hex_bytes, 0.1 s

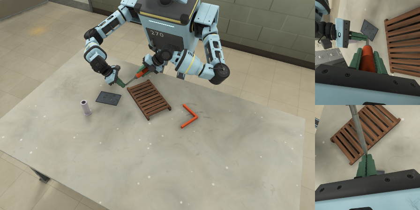R -215 977 989, 57 82 -1, -2 0 -100, 2. L -96 876 987, -71 71 2, 71 71 -2, 29. Base. Camera 1118, 0 76 65, 100 0 0

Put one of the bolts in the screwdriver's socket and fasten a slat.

800800800800800800FFF8157FE80F800800800FF8800800800
